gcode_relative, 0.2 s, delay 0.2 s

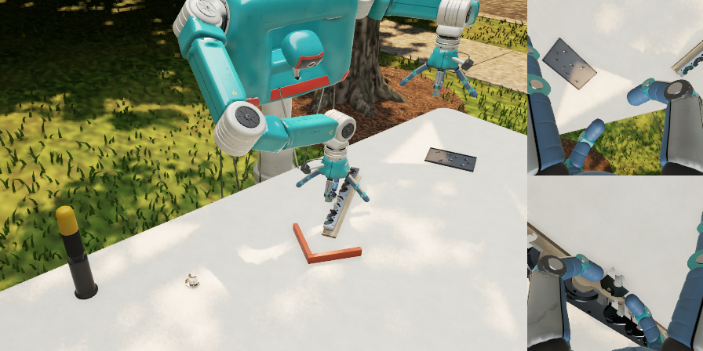R 326 -53 19, 1 0 -100, -53 85 0, 36, tips 0 -25 111, 96 0 109, 0 25 111, -96 0 109. L 378 270 263, 1 0 -100, 48 -88 0, 37, tips 0 25 111, 95 0 110, 0 -25 111, -96 0 109. Base. Camera 1056 -825 734, -68 50 -53, 59 81 0

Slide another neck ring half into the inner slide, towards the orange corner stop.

T1 G91 G1 X0.0 Y0.0 Z0.0 A0.0 B0.0 C0.0 S28.8
T1 M100 (thumb) 0.0 4.9 0.0
T1 M100 (middle) 0.0 -4.6 0.1
T2 G91 G1 X0.0 Y0.0 Z0.0 A0.0 B0.0 C0.0 S36.7
